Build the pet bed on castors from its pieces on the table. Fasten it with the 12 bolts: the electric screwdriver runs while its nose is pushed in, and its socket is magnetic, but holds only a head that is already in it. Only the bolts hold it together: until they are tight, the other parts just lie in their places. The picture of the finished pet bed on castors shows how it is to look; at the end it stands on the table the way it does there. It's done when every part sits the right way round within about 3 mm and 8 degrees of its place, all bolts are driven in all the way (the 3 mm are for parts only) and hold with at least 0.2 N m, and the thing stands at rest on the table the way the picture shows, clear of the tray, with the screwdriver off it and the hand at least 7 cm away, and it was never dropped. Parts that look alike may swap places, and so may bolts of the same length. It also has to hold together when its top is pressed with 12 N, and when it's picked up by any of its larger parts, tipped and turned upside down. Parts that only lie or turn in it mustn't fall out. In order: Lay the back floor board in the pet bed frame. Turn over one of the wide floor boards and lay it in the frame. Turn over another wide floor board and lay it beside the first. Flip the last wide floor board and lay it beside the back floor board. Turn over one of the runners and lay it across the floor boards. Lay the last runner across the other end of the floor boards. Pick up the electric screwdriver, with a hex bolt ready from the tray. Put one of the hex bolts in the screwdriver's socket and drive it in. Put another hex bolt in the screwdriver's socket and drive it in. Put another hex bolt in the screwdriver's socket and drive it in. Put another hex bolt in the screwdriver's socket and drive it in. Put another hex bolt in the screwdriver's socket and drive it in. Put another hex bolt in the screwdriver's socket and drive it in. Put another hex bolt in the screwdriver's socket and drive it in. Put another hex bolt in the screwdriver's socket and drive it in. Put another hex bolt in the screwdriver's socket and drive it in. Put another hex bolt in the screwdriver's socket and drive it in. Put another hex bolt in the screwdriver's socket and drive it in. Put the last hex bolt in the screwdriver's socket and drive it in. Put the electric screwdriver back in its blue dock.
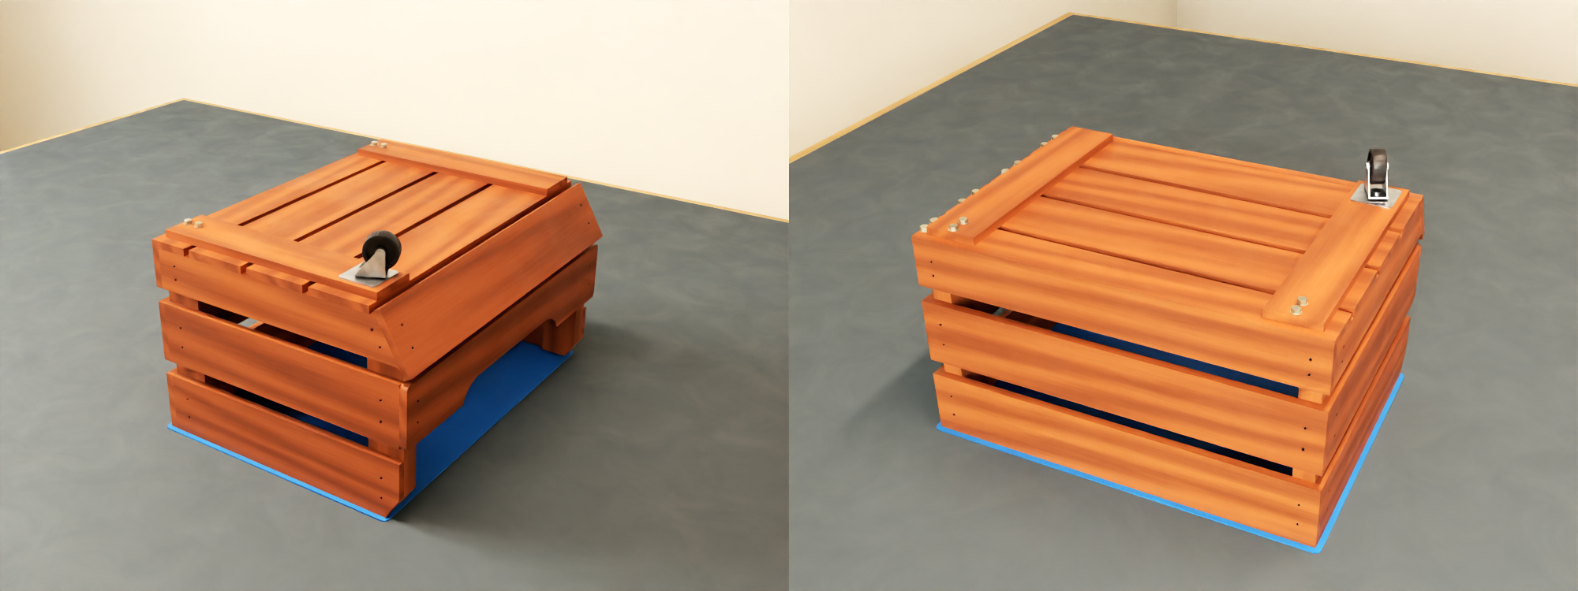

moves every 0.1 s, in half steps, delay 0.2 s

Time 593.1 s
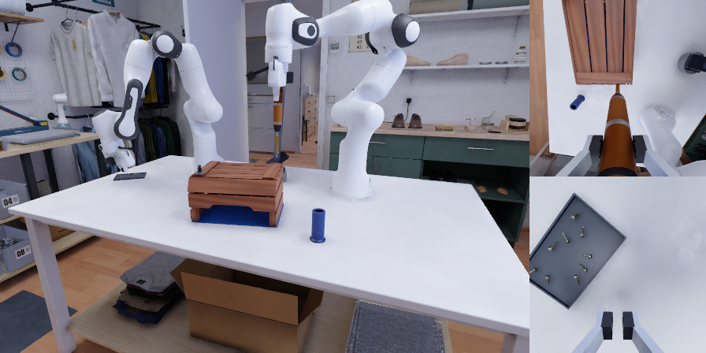C517 R326603618511598514583498445010e388460621 L512518526497600500517500599031e622458578

R472526540481484515500
R487520521491492509500 L500500500
R494510508
hold
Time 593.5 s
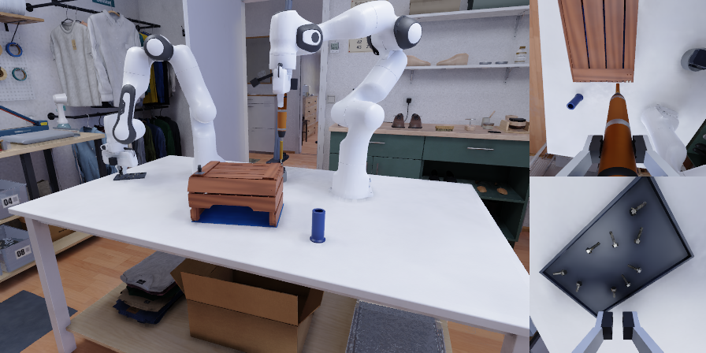C517 R320609627500600500591500458010e380464627 L513520526497600500517500599031e622458578

hold
R502500500
hold
hold
hold
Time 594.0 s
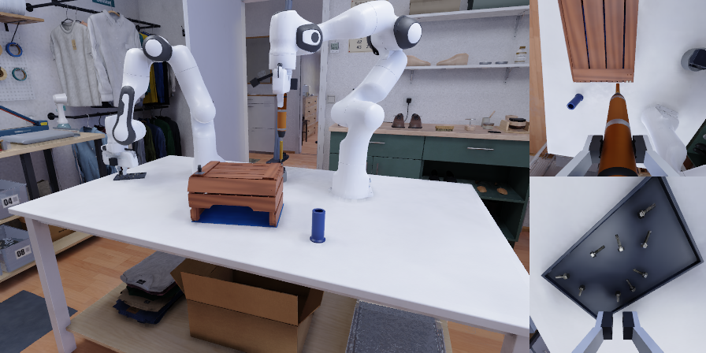C517 R320609627500600500591500458010e380464627 L513520526498600500517500599031e622458578

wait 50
R500502500
R500510500498498500500 L500504500
R500520498498496500500 L498508500
R500522500500496500500 L498512498
R500518500 L500512498
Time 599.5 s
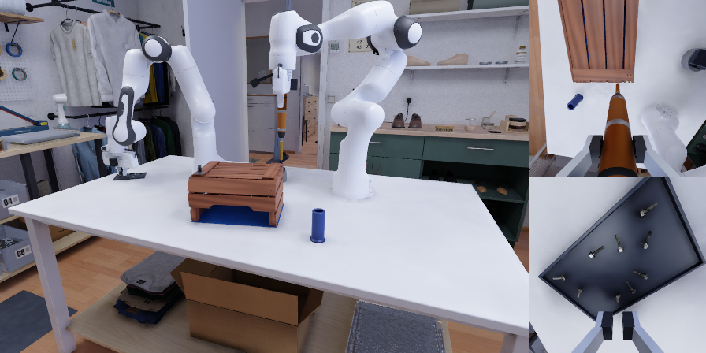C517 R320611627500600500591500459010e377465628 L513522526498600500517500599031e622458578

R500512500 L500510498
R500506500 L500508500
L500506500
R498504500 L500506500
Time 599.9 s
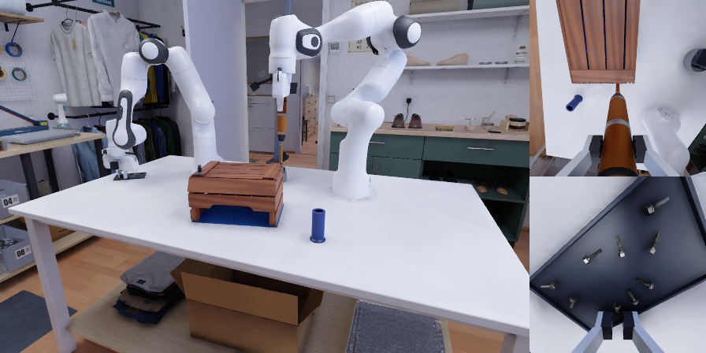C517 R320614627500600500592500460010e375467627 L513524526498600500517500599031e621458578

L500504500
R500506500 L500502500
L500502500
hold
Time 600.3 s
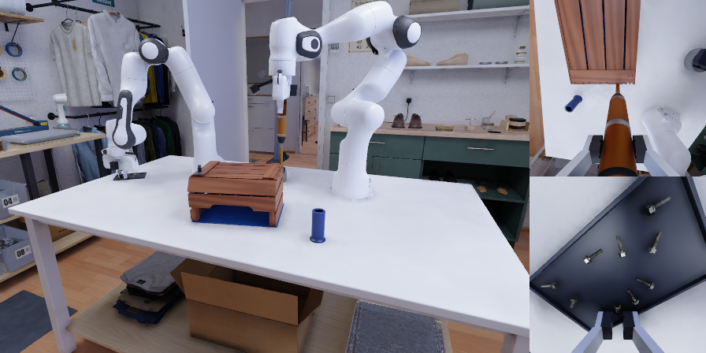C517 R320614627500600500592500460011e375467627 L513525526498600500517500599031e621458578

L500500500
hold
R500506500500500500497
hold
R500506500500500500505
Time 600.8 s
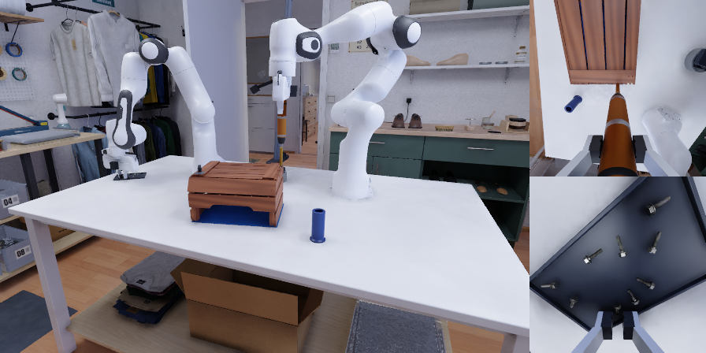C517 R320614627500600500592500460011e375467628 L513526526498600500517500599031e621458578

hold
hold
hold
R498506502502500500497
hold
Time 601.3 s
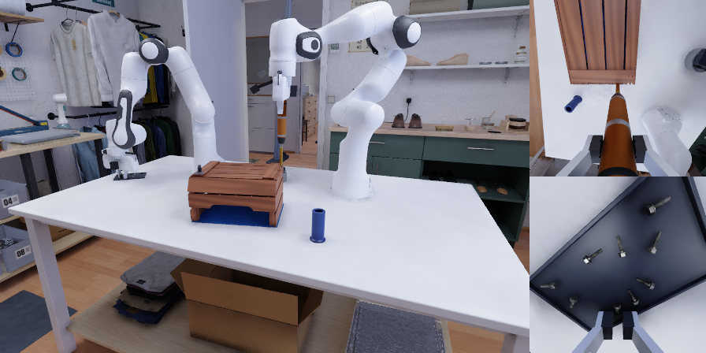C517 R320614627500600499592500460006e375467628 L513526526498600500517500599031e621458578

hold
R502508500500500500500
hold
R500500500
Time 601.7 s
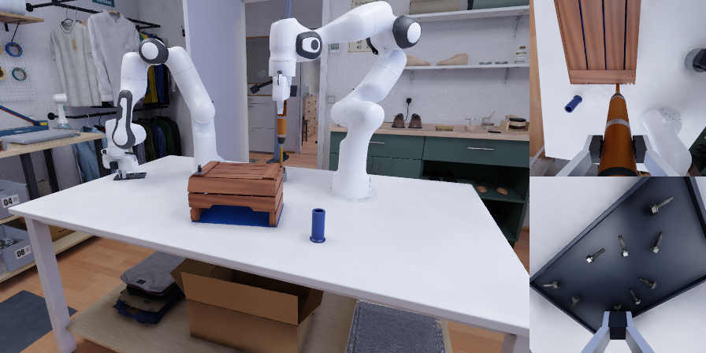C517 R319614627500600500592500460000e375467627 L513526526498600500517500599031e621458578

hold
hold
hold
hold
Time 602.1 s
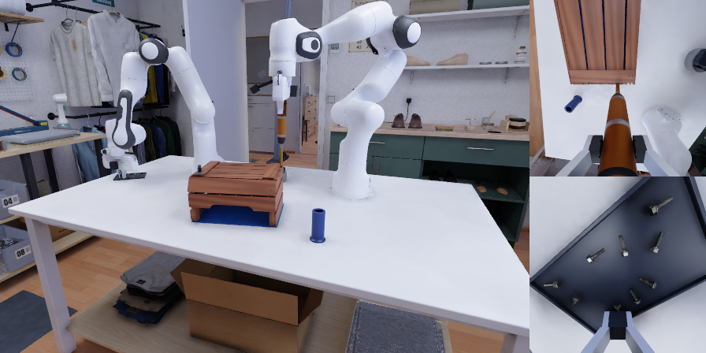C517 R319613627500600500592500461000e375467627 L513526526498600500517500599031e621458578

hold
hold
hold
hold
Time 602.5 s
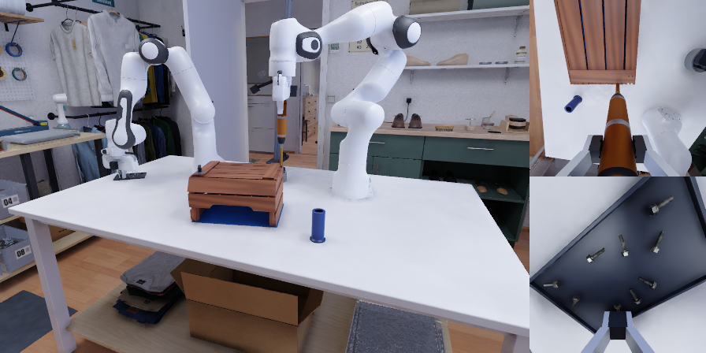C517 R319613627500600500592500461000e375467627 L513526526498600500517500599031e621458578

hold
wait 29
R500500500500500500510
hold
hold
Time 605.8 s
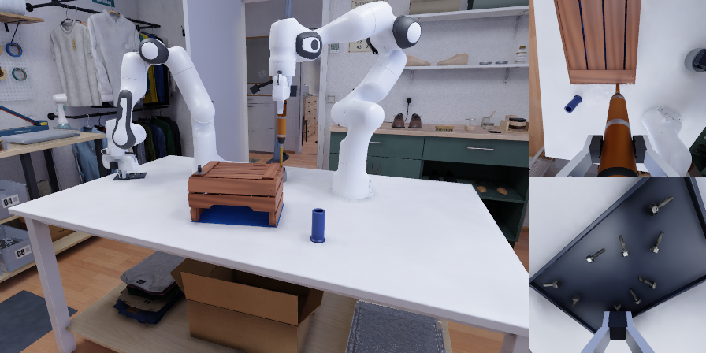C517 R319613627500600500592500461000e375467627 L513526526498600500517500599031e621458578

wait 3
L500498502
R500498500 L500500502
R500492500 L500502502
R500488500 L500504500
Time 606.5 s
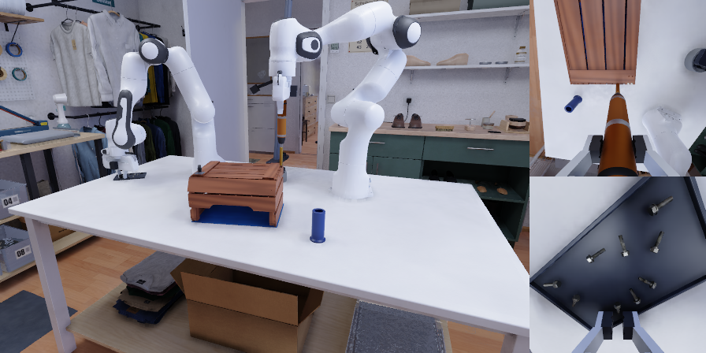C517 R319613627500600500592500461010e375467627 L513526526498600500517500599031e621458578

R500484500 L500504500
R500484500 L500504500
R502486500 L500506500
R502490500 L500508500
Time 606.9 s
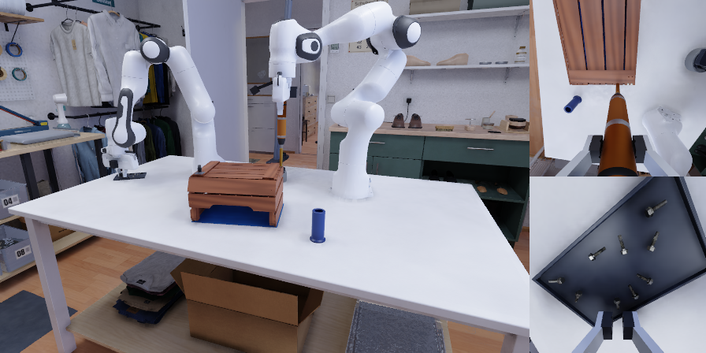C517 R319611627500600500592500460010e378465628 L513527526498600500517500599031e621458578

L500508500
hold
hold
hold
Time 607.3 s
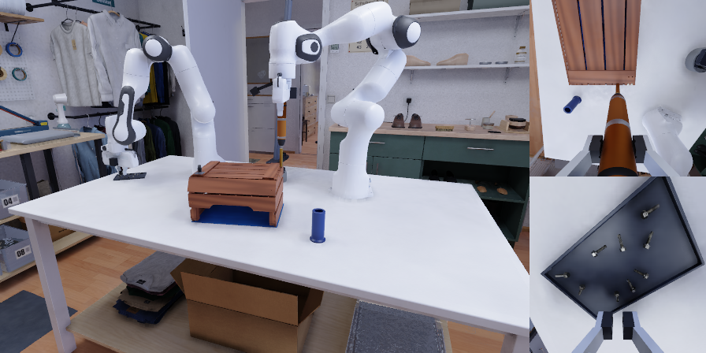C517 R320609627500600500592500461010e379464628 L513528526498600500517500599031e621458578

L500506500
hold
hold
hold
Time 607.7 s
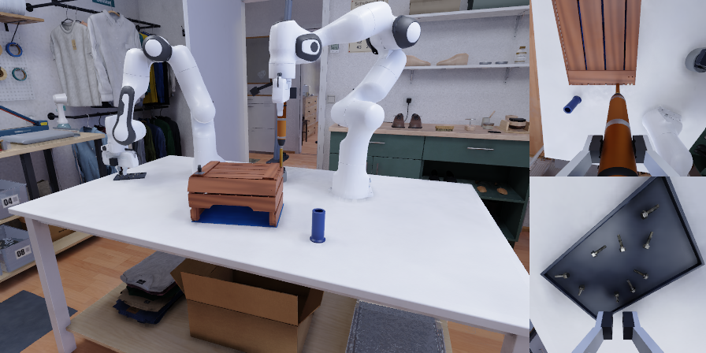C517 R320609627500600500592500461010e379464628 L512528526498600500517500599031e621458578

hold
hold
hold
hold
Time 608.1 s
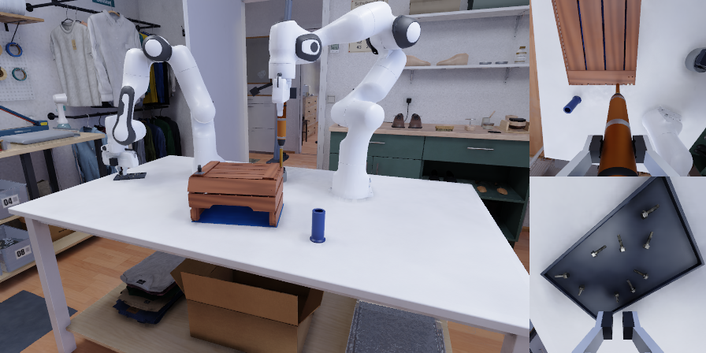C517 R320609627500600500592500461010e379464628 L512528526498600500517500599031e621458578

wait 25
R500502500
R500512500500494500500 L500508500
R500520500500490500500
R500520500 L500508500
R500516500500496502500
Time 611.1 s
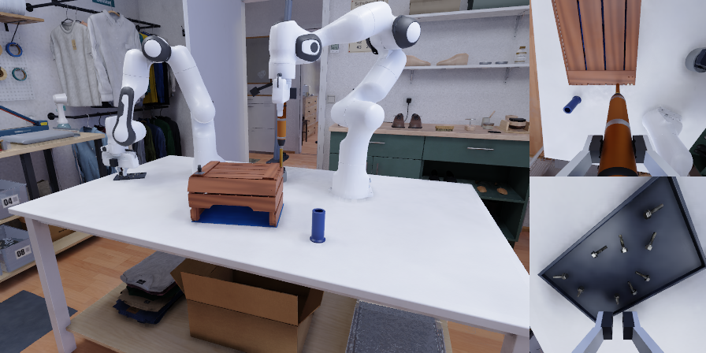C517 R320612627500600500593500464010e377465628 L512528526498600500517500599031e620458578

L500508500
R500506500
hold
R500504500
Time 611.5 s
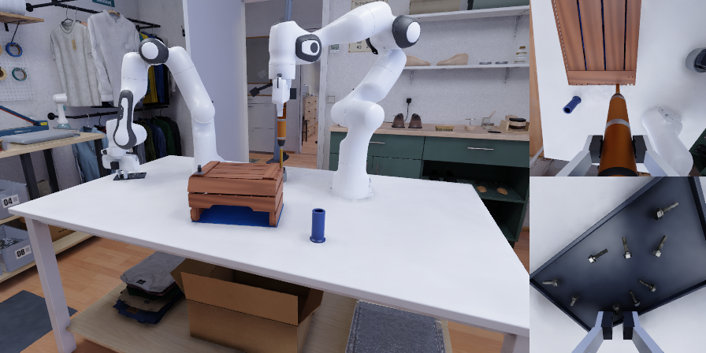C517 R320614627499600500594501466010e375467628 L512528526498600500517500599031e620458578

hold
R500506502 L502508500
hold
hold
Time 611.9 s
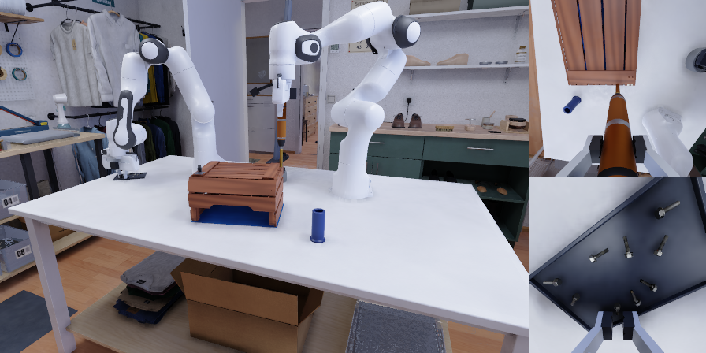C517 R320614627499600500594500466011e375467628 L513528526498600500517500599031e620458578

R500506502502500500497
hold
R502506500500500500505 L500508500
hold
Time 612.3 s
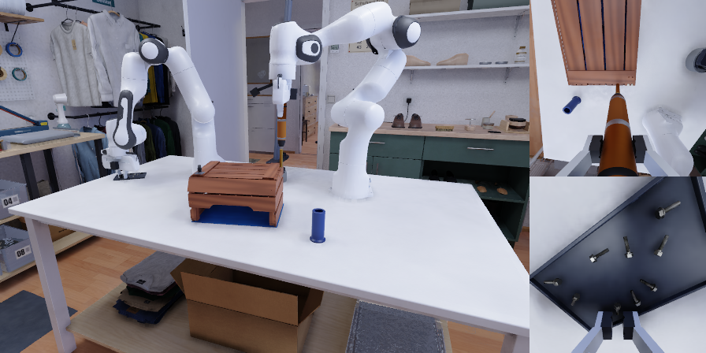C517 R320614627500600500594500466010e375467628 L513528526498600500517500599031e621458578

R500506502500500500497
hold
hold
R500508500
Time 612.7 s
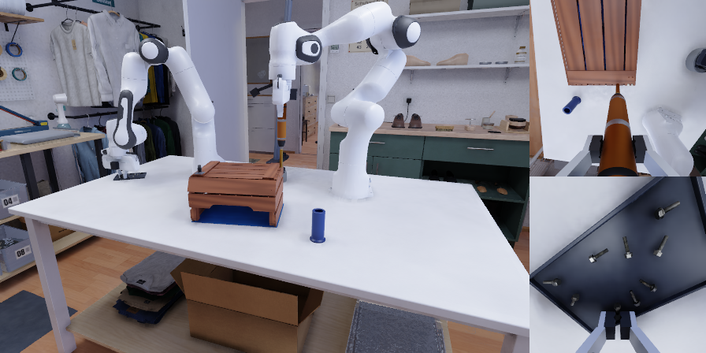C517 R320613627499600500594501466000e375467628 L513529526498600500517500599031e621458578

hold
hold
hold
hold
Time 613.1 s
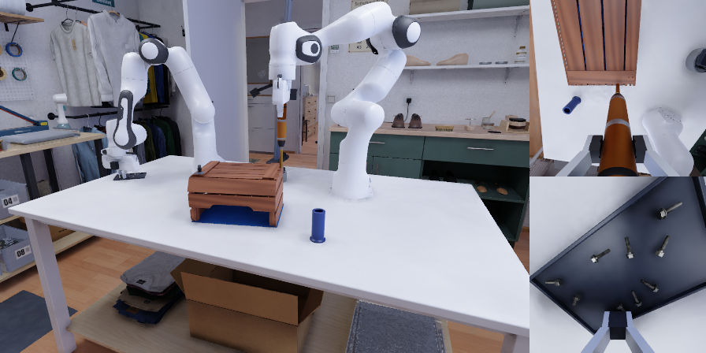C517 R319614628499600500594501466000e375467628 L513529526498600500517500599031e620458578

hold
hold
L500506502
hold
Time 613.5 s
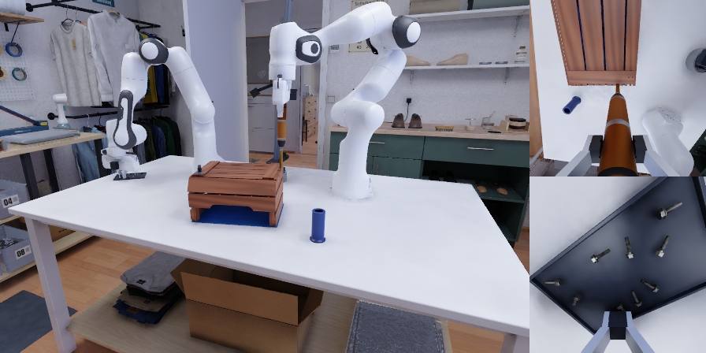C517 R319614628499600500594501466000e375467628 L513529526498600500517500599031e620458578

L500506500
hold
L500506500
hold
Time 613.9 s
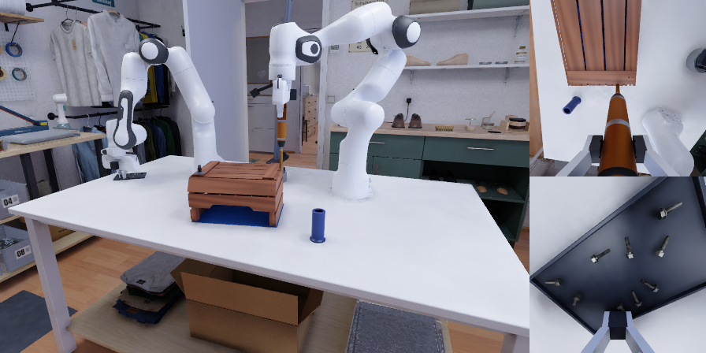C517 R319614628499600500594501466000e375467628 L513529526498600500516500599031e620458578

L500508500
hold
hold
hold
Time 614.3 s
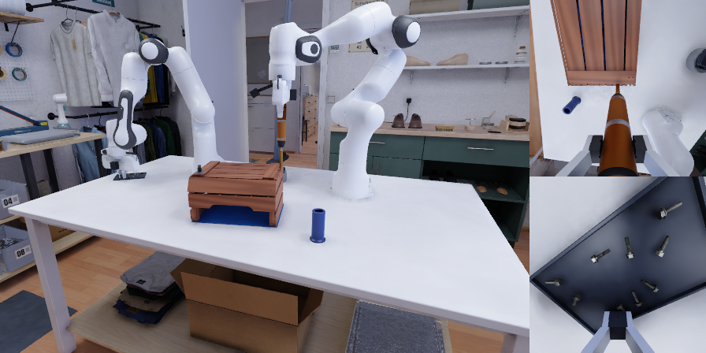C517 R319614628499600500594501466000e375467628 L512529526498600500517500599031e620457578

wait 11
R502506500500500498510
hold
hold
hold
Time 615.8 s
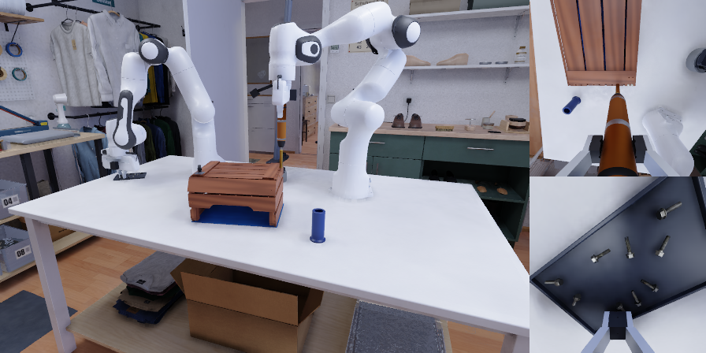C517 R319614628500600500594501466010e375467628 L512529526498600500517500599031e620457577

L500504500
L500496500
L500486502
R504500498 L492474502
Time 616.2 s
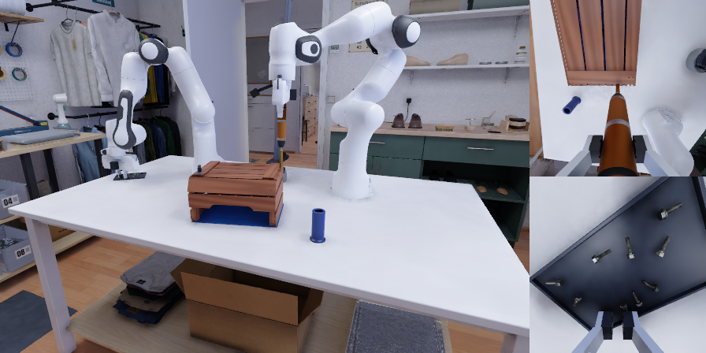C517 R319614628500600500594500466010e375467628 L512528526498600500517500599031e620457578

R504494498 L480456505
R502488498 L454446509
R500482500 L431440512
R500480500 L415442515
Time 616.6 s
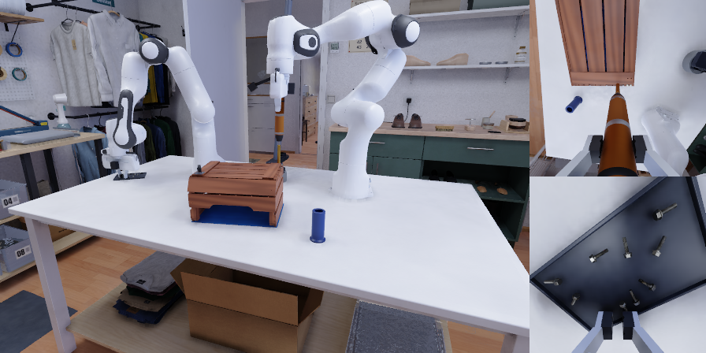C517 R320612627500600500594500466010e376466628 L508521527497600500517500599031e618456577

R500480500 L409446518
L403456520
L401462520
L397472520
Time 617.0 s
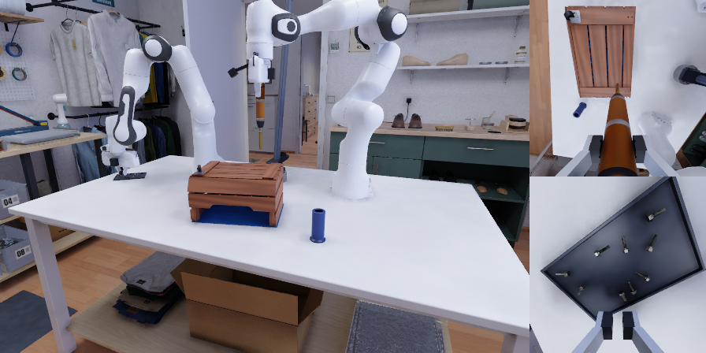C517 R320609627499600500594501466010e380464628 L489510531498600500517500599031e603452572

L397482518
R500500500 L397494520
L397504520
L397516520
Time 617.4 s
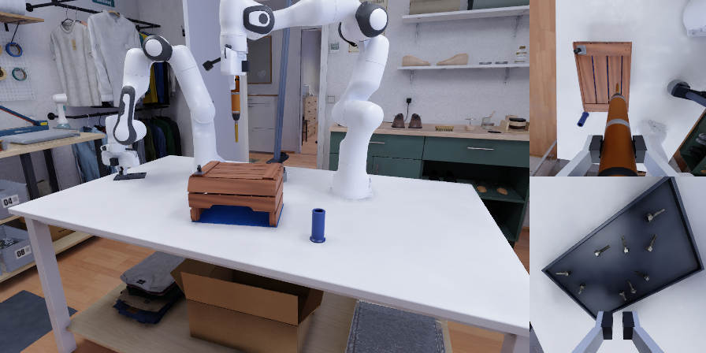C517 R320609627500600500594500466010e379464628 L467506535498600500517500599031e584451566

L401528518
L405538518
L407546518
L409554518
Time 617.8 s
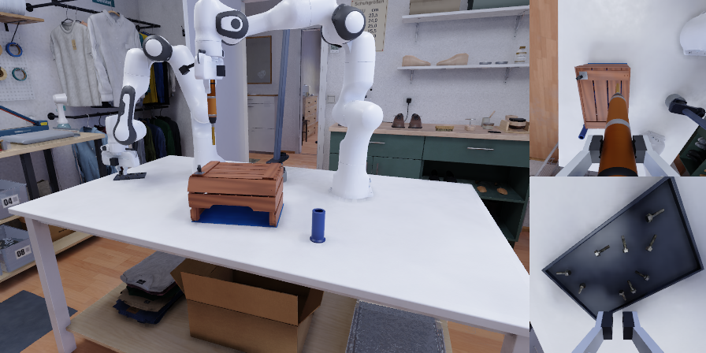C517 R320609627500600500594500466010e379464628 L446511539498600500517500599031e564454562

L411558517
L415562515
L421564515
L425566515
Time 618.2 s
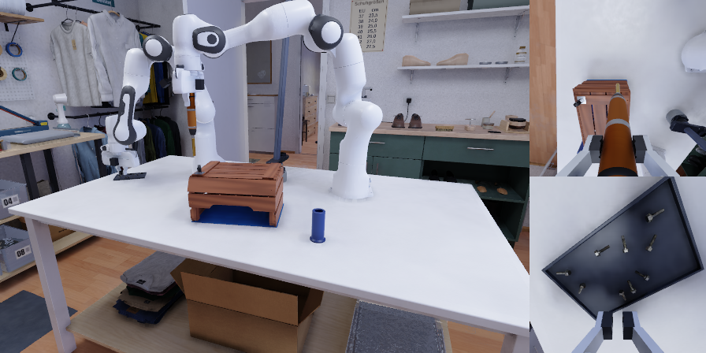C517 R320609627500600500594500466010e379464628 L426523542498600500517500599031e546463558

L433564512e436550502
L452552507
L472534504
L488514501
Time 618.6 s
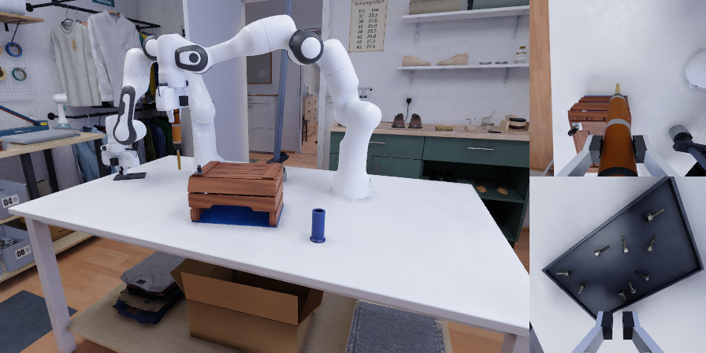C517 R320609627500600500594500466010e379464628 L413537545498600501517500599031e532474558

hold
hold
hold
hold
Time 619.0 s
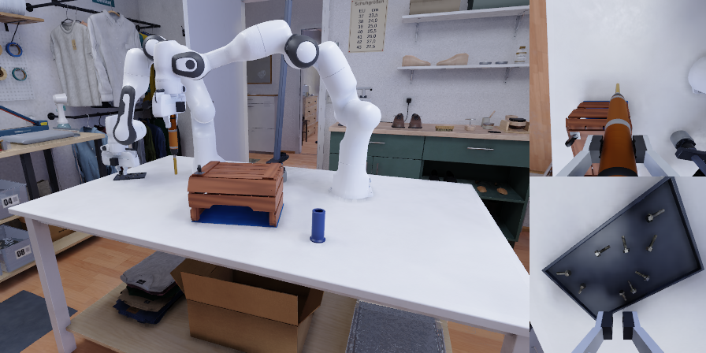C517 R320609627500600500594500466010e379464628 L411539545497600500517500599031e531475558

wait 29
R498498500500504502500
R494492504500510504500
R487488509502522506500
R475488518507538510500
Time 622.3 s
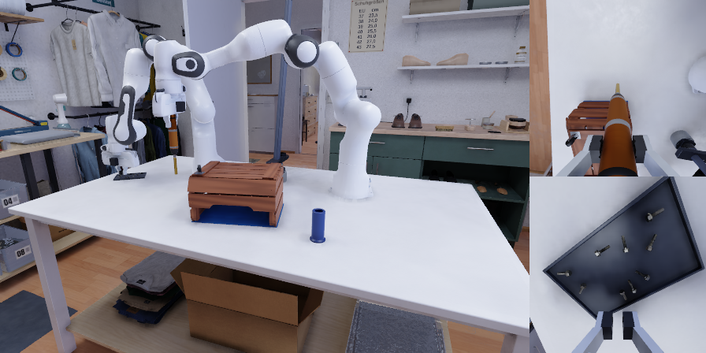C517 R319608628499600500593501463010e380463628 L411539545497600500517500599031e531475558

R467492520509550511500
R465500524509554513500
R469506522511548511500
R479510515508534508500
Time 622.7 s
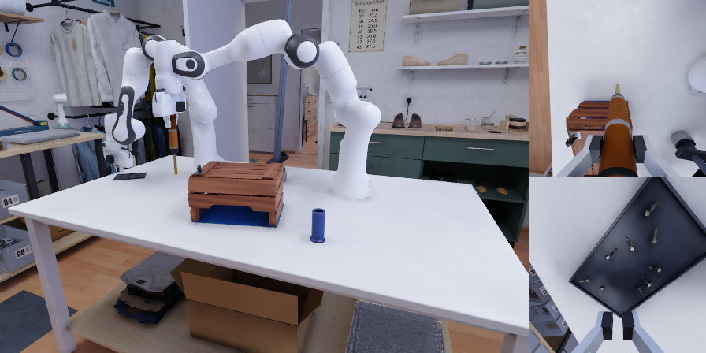C517 R313607632492599507575511434010e379465623 L411539545497600500517500599031e531475558

R487508509506520506500
hold
R498502500
hold
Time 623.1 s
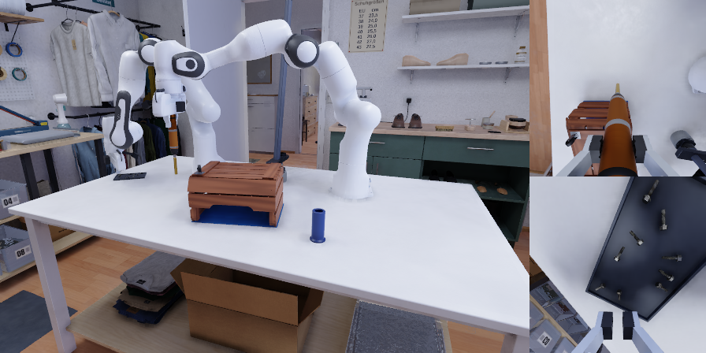C517 R310608634490599513561516423010e377467618 L411539545497600500517500599031e531475558

hold
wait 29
R500508500500498500500
R500518500500494500500
R500524500500494500500
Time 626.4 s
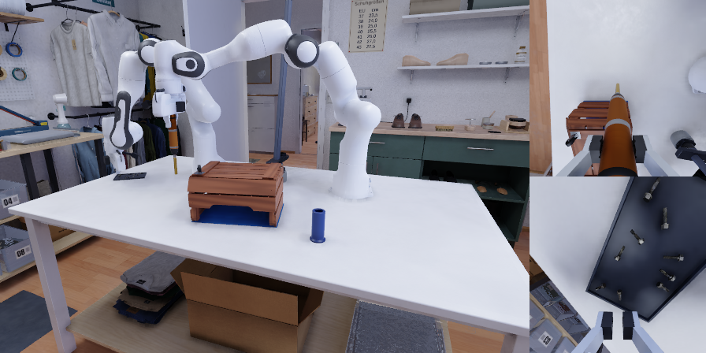C517 R310608634489599513562517423010e377468618 L411539545497600500517500599031e531475558

R498520500500496500500
R498512500
R500506500
hold
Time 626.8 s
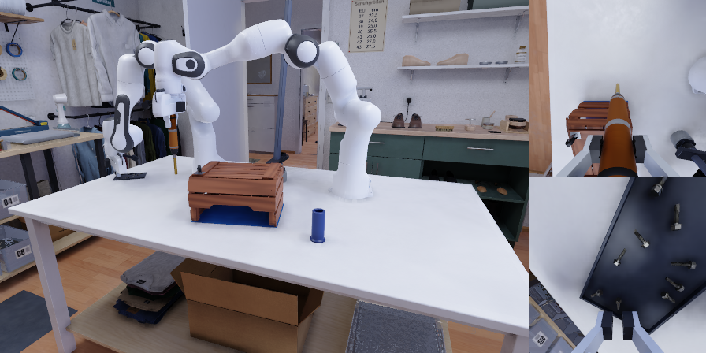C517 R310613634489599513564517425010e373471618 L411539545497600500517500599031e531475558

R500502500
R500502500
hold
R500502502
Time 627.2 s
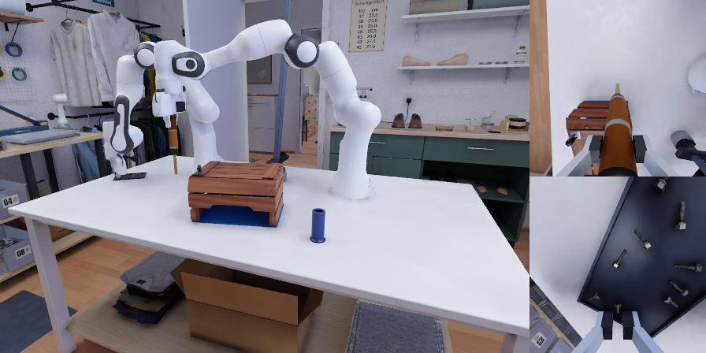C517 R310613634489599513564517425010e373471618 L411539545497600500517500599031e531475558

R500502500500500500503
hold
hold
R500500502500500500496
